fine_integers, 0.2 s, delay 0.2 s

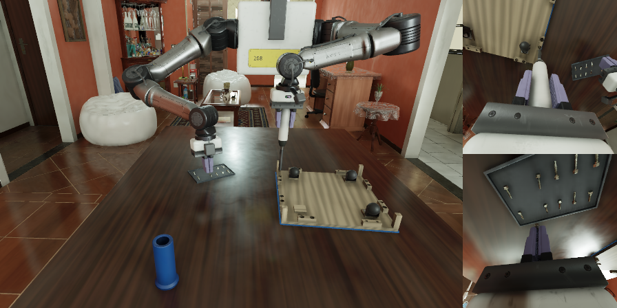R 434 -247 51, 11 6 -99, -38 92 2, 2. L 434 -1 213, 3 -1 -100, 0 -100 1, 30. Base. Camera 1295 -159 466, -92 -1 -39, -1 100 1
43354,-24659,5084,-5839,29612,606,167,43426,-95,21290,31323,-19,418,2977,0,0,0

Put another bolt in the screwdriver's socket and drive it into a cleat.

45306,-23028,6628,527,32753,318,5,43469,-51,21367,31317,-26,415,110,-3,-8,0
